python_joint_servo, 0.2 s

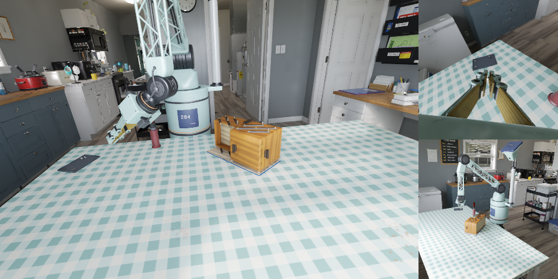R joints 6 50 130 -76 53 24, 509 -317 131, -27 -75 -61, -77 55 -32, 6. Torso joints 155. Base. Camera 1326 29 430, -92 7 -39, 10 99 -6
arm.servo_j([0.112, 0.872, 2.263, -1.334, 0.917, 0.411])
arm.gripper.move(0.006)
torso.move(0.155)
base.move(0.000, 0.000, 0.000)

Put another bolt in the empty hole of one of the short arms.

arm.servo_j([0.059, 0.813, 2.258, -1.177, 0.861, 0.428])
arm.gripper.move(0.005)
